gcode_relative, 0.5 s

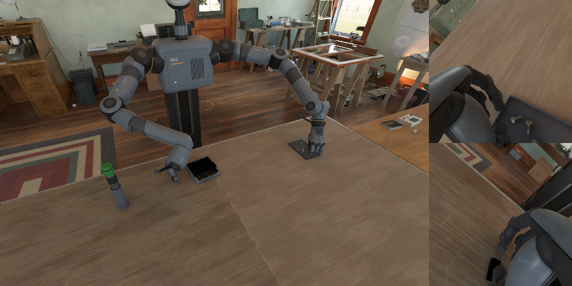R 468 -211 10, 0 0 -100, -100 -4 0, 8, tips 17 29 108, 25 64 109, 6 43 75, -13 40 67. L 595 480 24, 0 -1 -100, -87 49 0, 5, tips 17 -31 108, 25 -61 109, 6 -44 75, -13 -40 67. Base. Camera 1181 -288 722, -74 30 -60, 38 92 -2

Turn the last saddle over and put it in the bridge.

T1 G91 G1 X-0.3 Y-0.9 Z-6.0 A0.0 B0.0 C0.0 S7.9
T2 G91 G1 X0.0 Y0.0 Z0.0 A0.0 B0.0 C0.0 S4.4
